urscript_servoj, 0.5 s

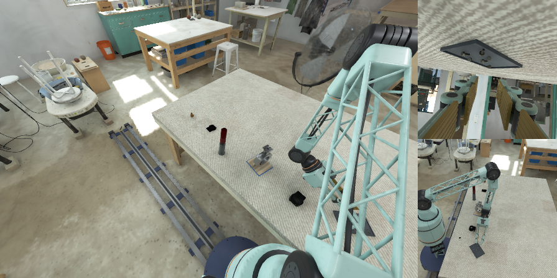R joints 15 65 125 -71 66 10, 387 -399 70, -57 -74 -35, 79 -61 0, 34. Torso joints 155. Base. Head 12 50. Camera 55 226 820, 63 13 -77, 21 -98 0
servoj([0.2617, 1.1336, 2.1822, -1.2397, 1.1555, 0.1751])
rq_move(206)
set_torso([0.155])
set_base([0.000, 0.000, 0.0000])
set_head([0.2099, 0.8743])

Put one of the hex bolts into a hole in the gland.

servoj([0.2584, 1.1502, 2.1904, -1.2608, 1.1484, 0.1994])
set_base([0.000, 0.000, -0.0001])
